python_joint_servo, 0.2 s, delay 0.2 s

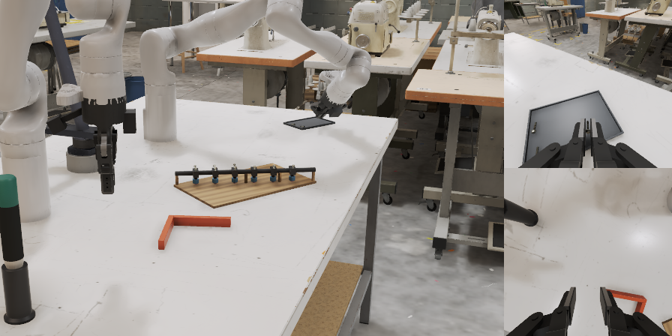R joints 3 15 37 121 -12 48 68, 349 -481 931, 0 -1 -100, -45 89 -1, 34. L joints 11 72 49 77 3 60 -110, 482 657 806, -47 64 -61, 81 59 0, 6. Camera 946 -1486 1326, -30 90 -31, 95 32 1
right.servo_j([0.046, 0.253, 0.644, 2.115, -0.205, 0.830, 1.191])
right.gripper.move(0.034)
left.servo_j([0.195, 1.265, 0.862, 1.351, 0.050, 1.050, -1.925])
left.gripper.move(0.006)

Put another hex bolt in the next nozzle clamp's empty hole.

left.servo_j([0.330, 1.049, 0.815, 1.581, 0.010, 0.939, -1.884])
left.gripper.move(0.005)
